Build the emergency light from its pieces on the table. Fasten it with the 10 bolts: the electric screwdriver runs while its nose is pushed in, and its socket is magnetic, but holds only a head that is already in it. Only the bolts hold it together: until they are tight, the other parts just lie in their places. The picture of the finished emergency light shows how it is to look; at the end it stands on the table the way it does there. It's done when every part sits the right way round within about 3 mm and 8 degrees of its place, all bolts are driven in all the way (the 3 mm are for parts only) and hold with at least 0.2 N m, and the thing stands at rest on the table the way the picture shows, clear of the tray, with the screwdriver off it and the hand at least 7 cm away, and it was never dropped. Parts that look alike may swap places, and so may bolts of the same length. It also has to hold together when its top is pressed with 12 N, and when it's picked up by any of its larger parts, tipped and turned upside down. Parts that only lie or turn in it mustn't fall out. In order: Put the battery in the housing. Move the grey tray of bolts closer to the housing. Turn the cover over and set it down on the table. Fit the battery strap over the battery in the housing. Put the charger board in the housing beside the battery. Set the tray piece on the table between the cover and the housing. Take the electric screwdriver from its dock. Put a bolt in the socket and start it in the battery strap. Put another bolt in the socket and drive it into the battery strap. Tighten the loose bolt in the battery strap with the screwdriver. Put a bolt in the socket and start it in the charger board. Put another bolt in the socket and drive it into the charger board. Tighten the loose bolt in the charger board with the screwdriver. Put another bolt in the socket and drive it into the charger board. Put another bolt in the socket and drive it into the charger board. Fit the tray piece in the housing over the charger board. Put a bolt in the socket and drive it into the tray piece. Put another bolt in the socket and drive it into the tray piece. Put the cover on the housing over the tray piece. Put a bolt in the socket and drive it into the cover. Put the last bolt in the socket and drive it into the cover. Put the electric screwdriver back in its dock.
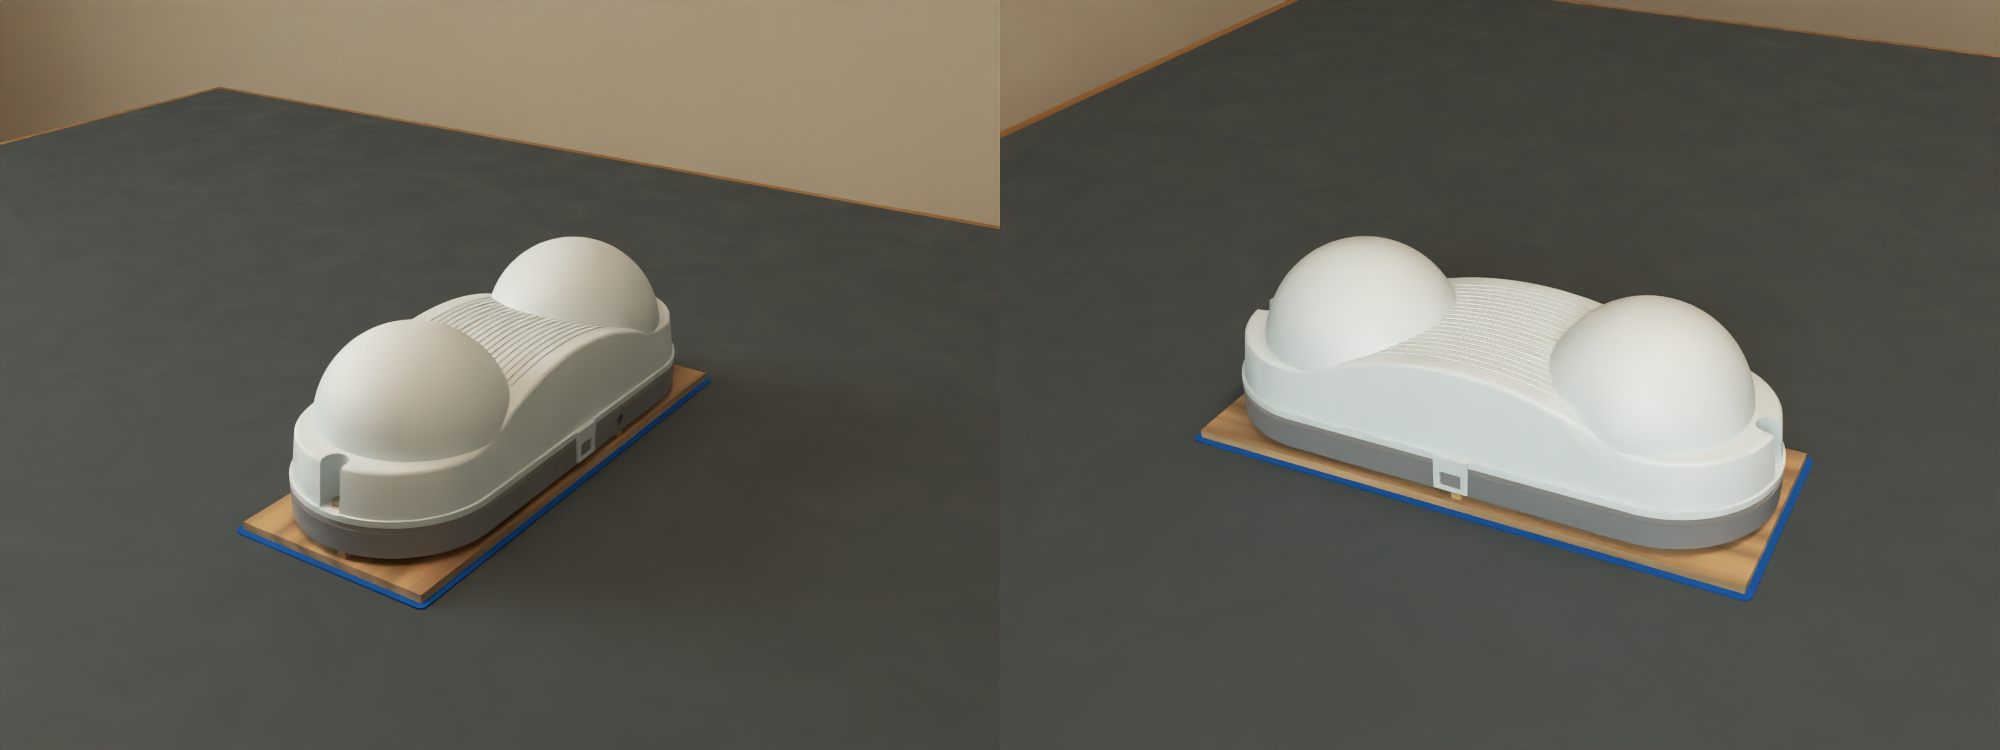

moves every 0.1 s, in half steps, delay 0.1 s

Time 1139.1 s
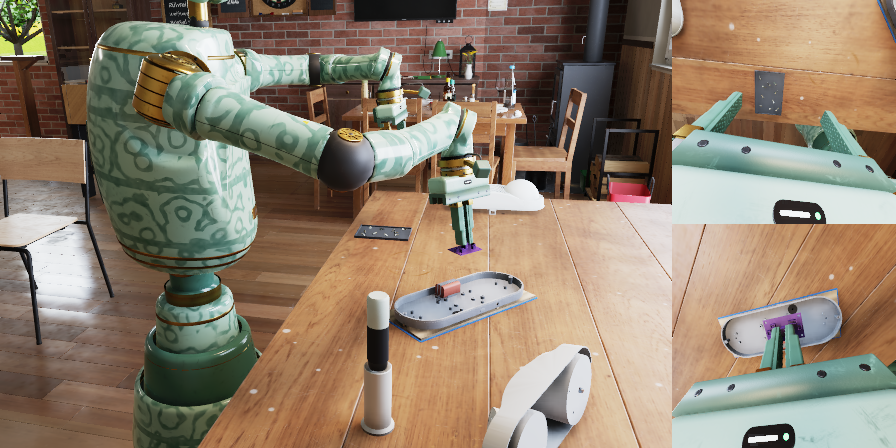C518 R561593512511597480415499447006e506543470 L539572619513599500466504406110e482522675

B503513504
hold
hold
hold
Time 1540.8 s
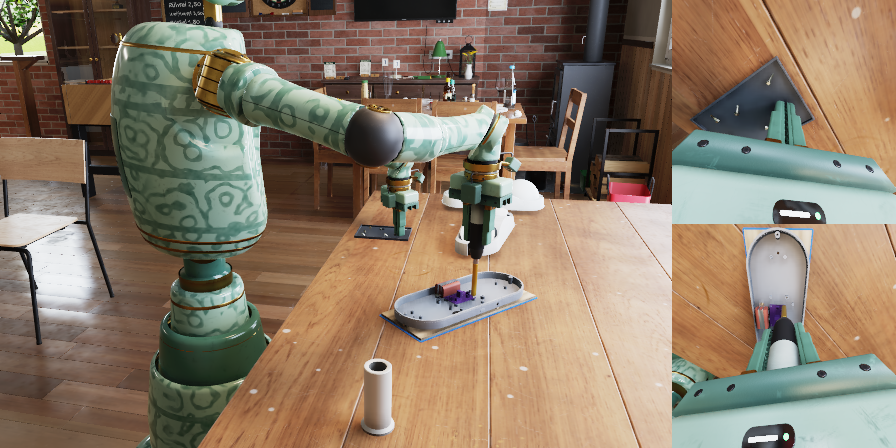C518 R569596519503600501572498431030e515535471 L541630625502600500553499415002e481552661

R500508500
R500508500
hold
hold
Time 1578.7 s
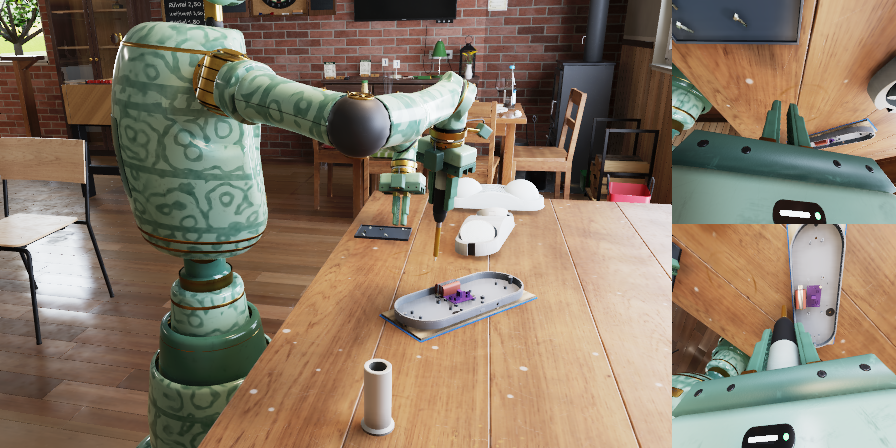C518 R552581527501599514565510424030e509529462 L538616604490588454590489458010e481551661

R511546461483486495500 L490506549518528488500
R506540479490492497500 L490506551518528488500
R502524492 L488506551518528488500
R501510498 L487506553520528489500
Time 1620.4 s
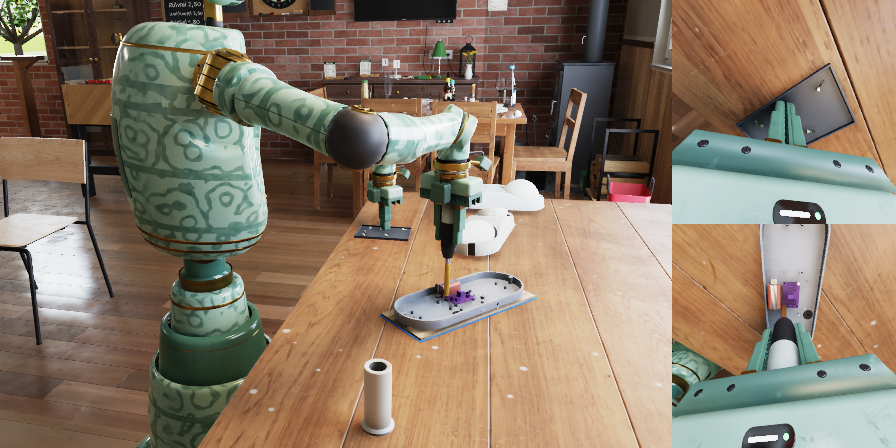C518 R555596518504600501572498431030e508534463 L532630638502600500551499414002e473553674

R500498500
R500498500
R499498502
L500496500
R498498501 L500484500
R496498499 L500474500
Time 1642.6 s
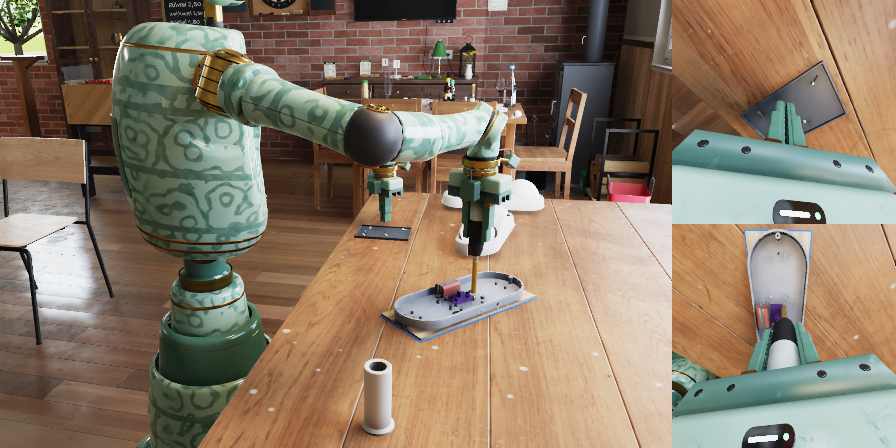C518 R569595519504600501572498431030e515534470 L532624637501600499552499414002e473550676

R492480508504496499500 L505492460487480509500
R484478518509490496500 L508490448483476510500
R477480529514486496500 L507490444480474511500
R472484540518484495500 L508490442480472511500
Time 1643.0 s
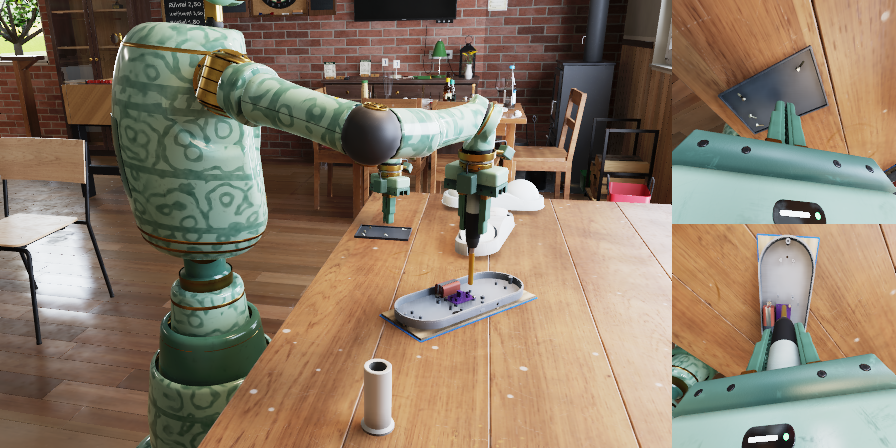C518 R566591522506600506576500435030e514533469 L534622628495599488564494424002e476550672

R469484543521480493500 L510490441480472511500
R467484543521480493500 L511490439480472511500
R467484545521480493500 L511490439480472511500
R469484545521480493500 L510488441478472512500
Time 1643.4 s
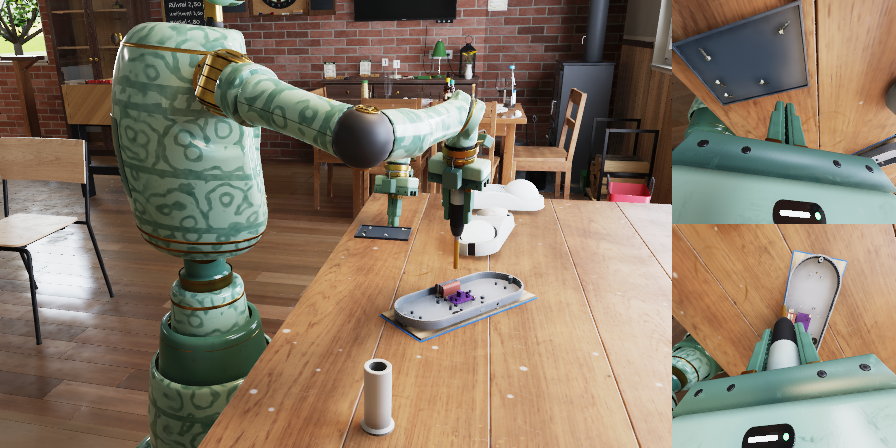C518 R560588531508597521584504446030e511534465 L536621615491596472580490440002e479551665

R467484543521480493500 L510490443478472512500
R467484545521480493500 L510490443480472511500
R465486542521480493500 L508490440480472511500
R465484544521480491500 L510488441480470511500
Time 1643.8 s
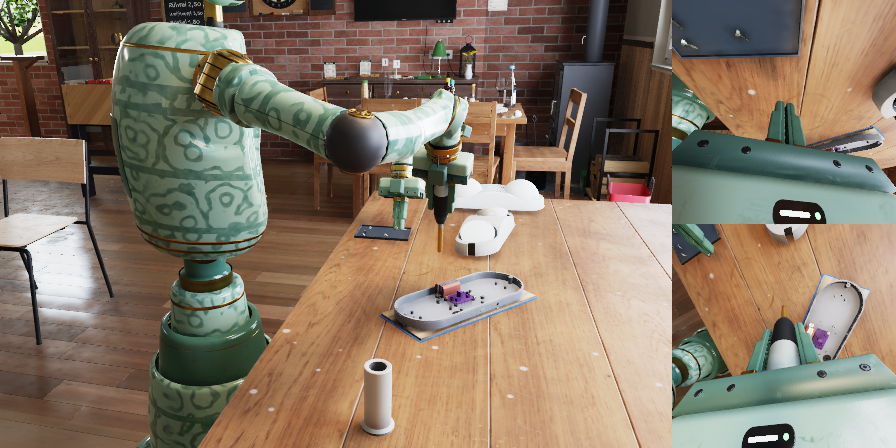C518 R552585542509592539593507463030e508535462 L538619601490588454592491462002e482554658

R465482544521480493500 L514488444480472511500
R465482542521480493500 L514488442478472511500
R468486541521480493500 L514488444478472511500
R473494536518484495500 L513490447482474512500e502506480
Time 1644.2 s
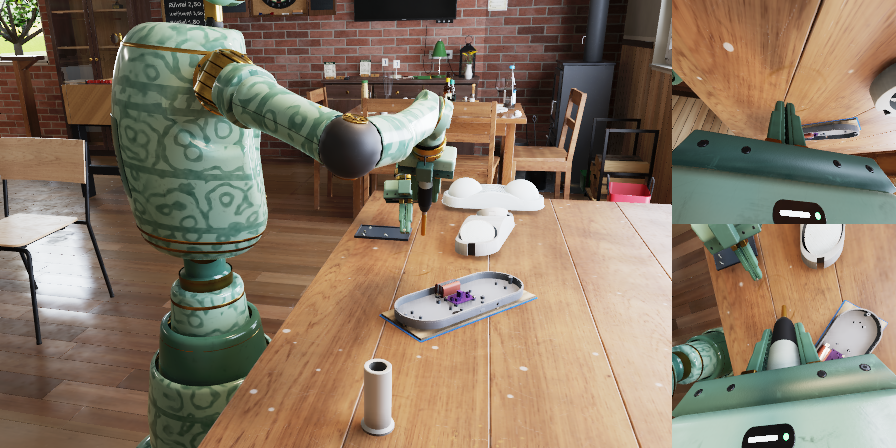C518 R545582551507584553597506478030e506537461 L541616588493579439599496484002e482556652

R481500530514488496500 L511496453485478510500
R488504521507492498500 L509502467488482507500
R494506515 L503504480493490502500
R498504508 L502504492498496499500
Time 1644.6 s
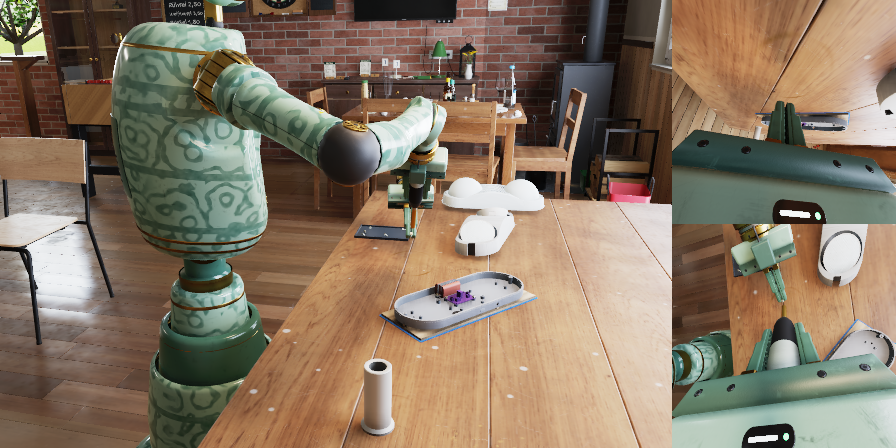C518 R543583556505581559599505484030e506539461 L543616581497573432600501497002e483558649

L501502498
hold
L498500501500500500500
hold
hold
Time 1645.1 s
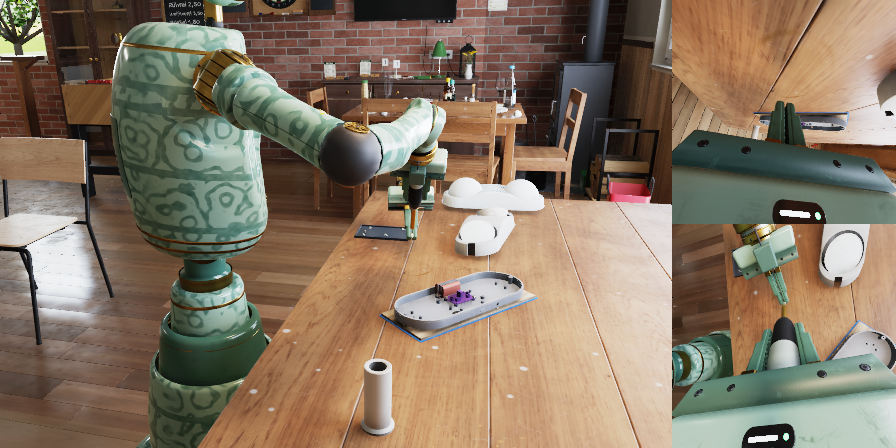C518 R543583557505581559599505484030e506540462 L543617580498573432600501497002e482558648

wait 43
R499500502
R500508506
R501514511
R501516513
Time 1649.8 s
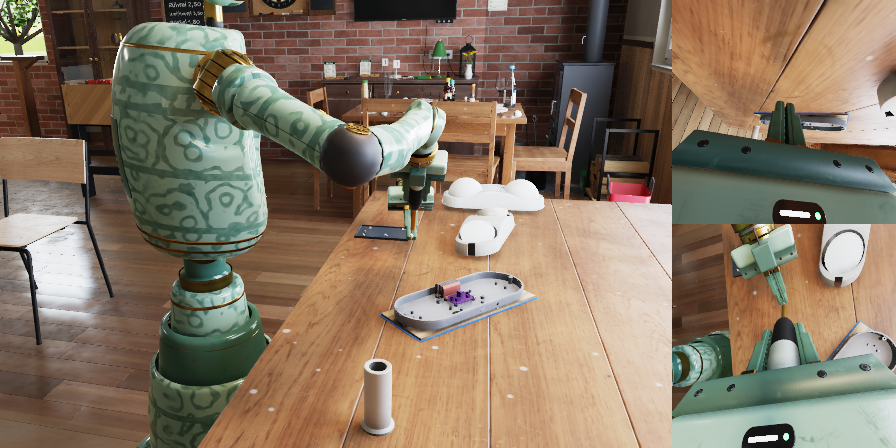C518 R543585558505581559599505484030e506540463 L543617580498573432600501497002e482558648

R499514512
R499512512
R497508510 L498496499
R498506508
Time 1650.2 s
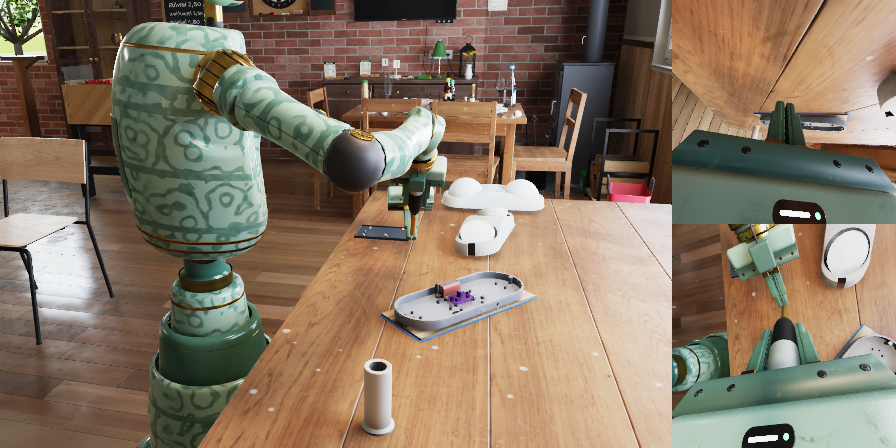C518 R543588560505581559599505484030e508543465 L543617580498573432600501497002e482558648

R499502504 L500498500
R498502501
hold
R496502499
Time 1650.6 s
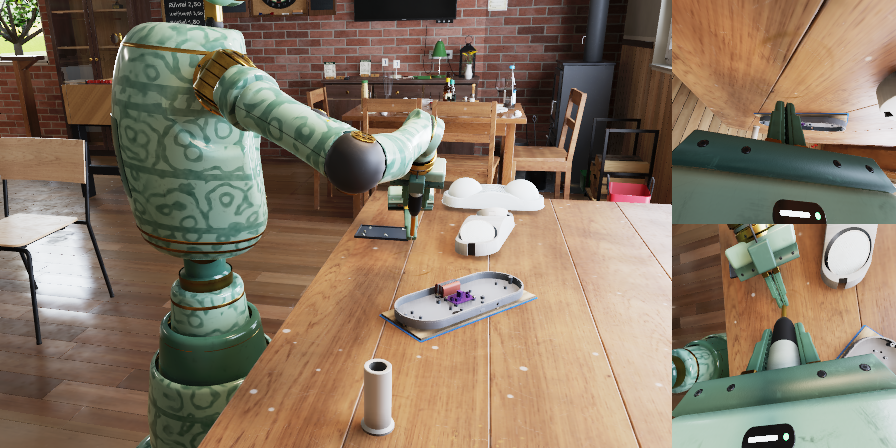C518 R543589561505581559599505484030e508543465 L543617581498573432600501497002e482558648

hold
R499500502
R501500502500500500500
hold
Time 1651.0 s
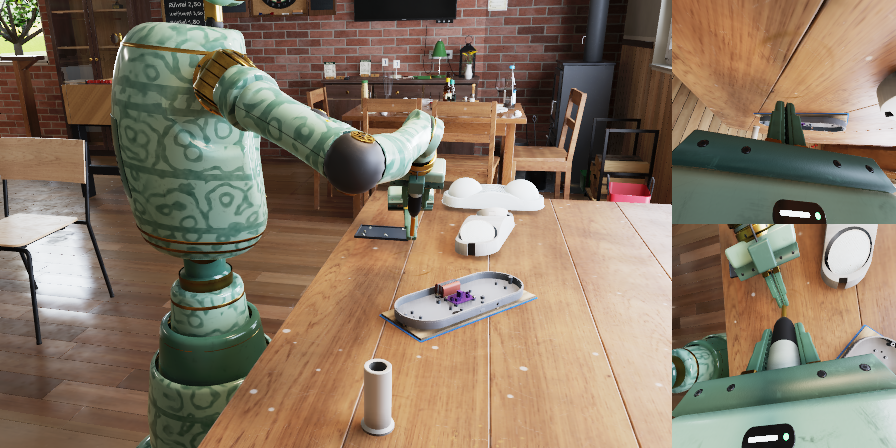C518 R543589561505581559599505484030e508544465 L543617581498573432600501497002e482558648

R499500504
R498500501
hold
hold
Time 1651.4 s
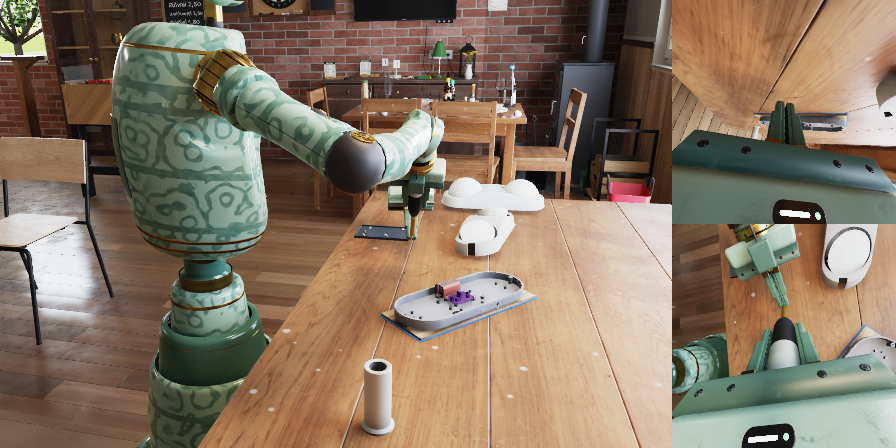C518 R543589561505581559599505484030e508544465 L543617581498573432600501497002e482558648

hold
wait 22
R499500502500508506500
R499502502503518513500
R498502501501526517500
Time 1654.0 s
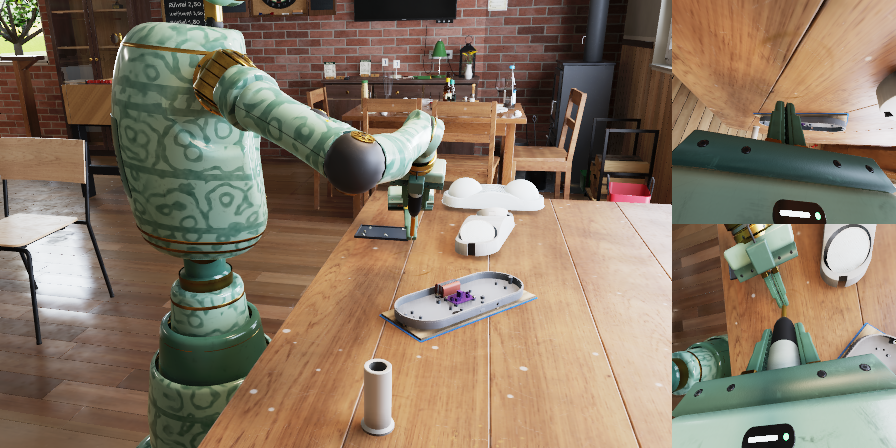C518 R543589561505581559598508480030e508544465 L543617581498573432600501497002e482558648

R498502501502530521500
R498500501502532523500
R498500501502532523500
R498500501502534523500
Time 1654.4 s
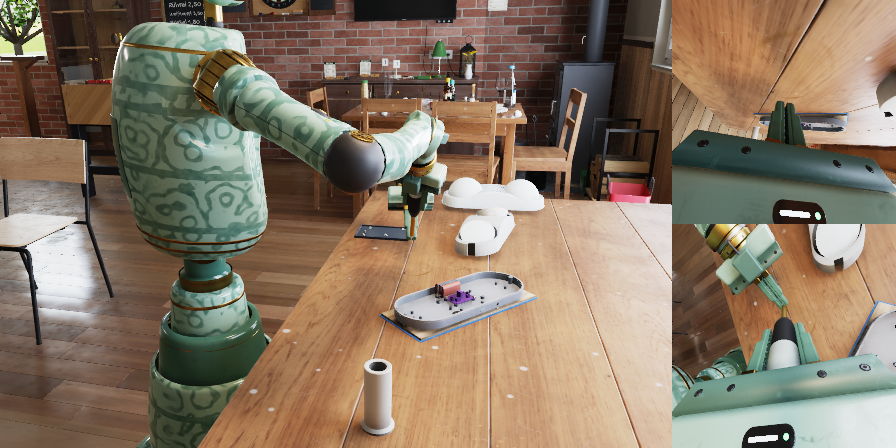C518 R543590561506581559588523459030e507543465 L543617581498573432600501497002e482558648

R498500501502532523500
R499500502500532523500
R499500502500532523500
R498498501502532523500
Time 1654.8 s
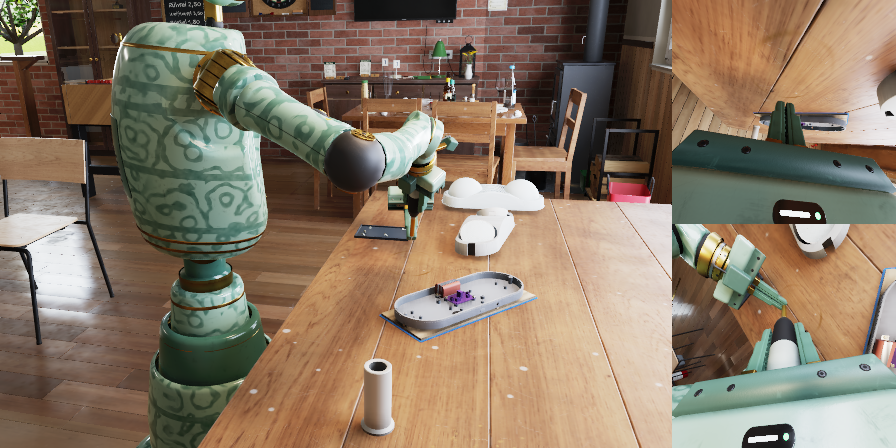C518 R543590561507581558571537440030e508543465 L543617581498573432600501497002e482558648

R498498501502532523500
R498498501502532523500
R498498501502532523500
R498498499502532523500
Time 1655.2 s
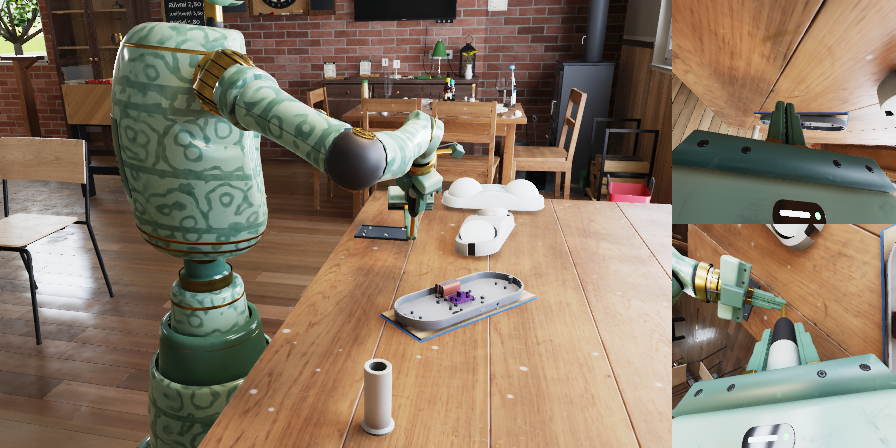C518 R543590561507582557546548425030e508542465 L543617580498573432600501497001e482558648

R498500499502530521500
R498500499501518513500
R498500499499500502500
R498500501499494496500
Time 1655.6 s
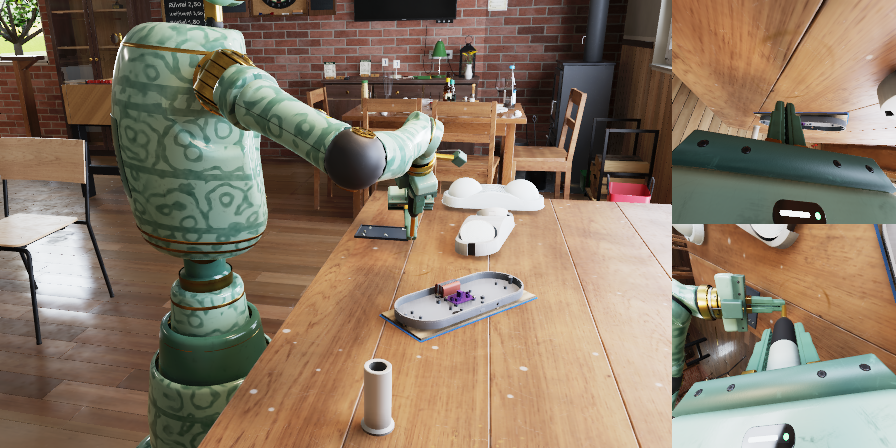C518 R543590561507582556527553420030e508542465 L543617580498573432600501497002e482558648

R498500501
R498498499500498500500
R500498500
hold
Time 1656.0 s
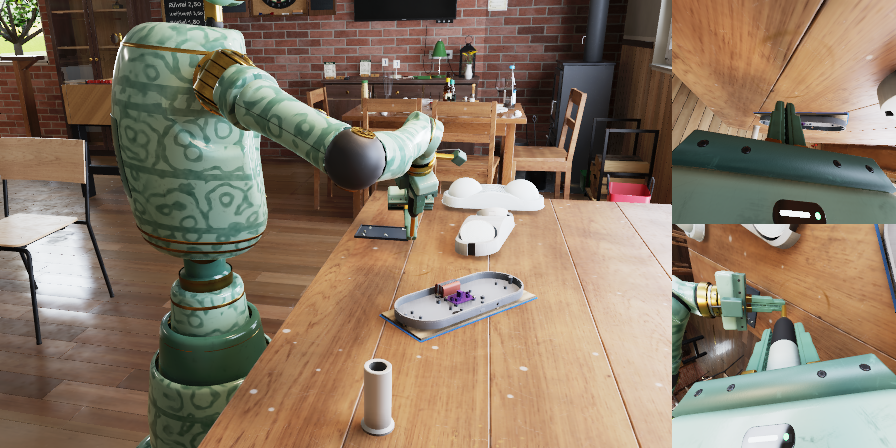C518 R543590561507582557530553420030e508542465 L543617580498573432600501497002e482558648

hold
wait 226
R498498501 L498500499500500500515
L498500499500500500508
hold
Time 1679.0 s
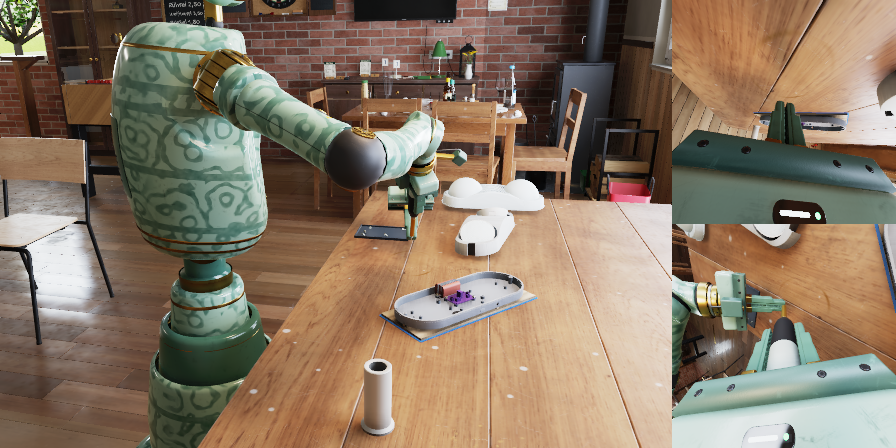C518 R542590561506582557530552420030e508542465 L543617580498573432600501497017e482558648

hold
hold
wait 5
R499494498
R499490496
